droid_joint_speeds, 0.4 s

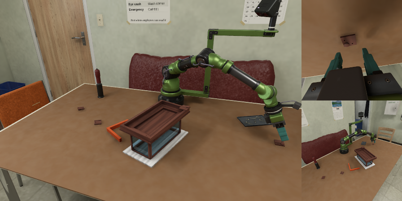R joints -49 58 27 63 -26 44 147, 255 596 52, -1 46 -89, -100 0 1, 54. Camera 1206 332 625, -84 -33 -43, -35 94 -3

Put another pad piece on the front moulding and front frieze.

[0.00, 0.01, 0.00, 0.00, 0.00, -0.02, 0.00, 0.43]
